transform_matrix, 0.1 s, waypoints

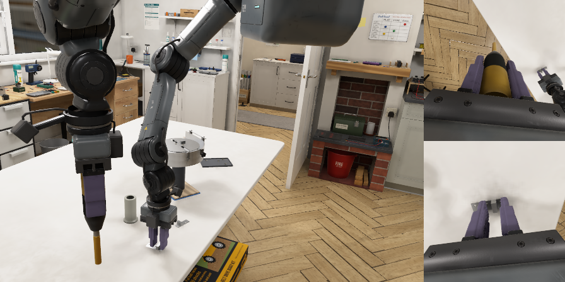R 286 -73 21, -1 0 -100, -89 45 0, 22. L 380 289 363, -1 0 -100, 27 -96 0, 36. Base. Camera 264 802 652, -12 -94 -33, -99 11 6
right matrix: -0.447 -0.894 -0.006 0.286 -0.894 0.447 -0.003 -0.073 0.006 0.004 -1.000 0.021; gripper: 0.022
left matrix: 0.963 0.268 -0.007 0.380 0.268 -0.963 -0.001 0.289 -0.007 -0.001 -1.000 0.363; gripper: 0.036
base: 0.000 0.000 0.000

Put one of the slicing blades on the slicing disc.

right matrix: -0.447 -0.895 0.003 0.286 -0.895 0.447 0.004 -0.073 -0.005 0.000 -1.000 0.018
left matrix: 0.964 0.267 -0.006 0.380 0.267 -0.964 -0.001 0.289 -0.006 -0.001 -1.000 0.364; gripper: 0.027
base: 0.000 0.000 -0.001
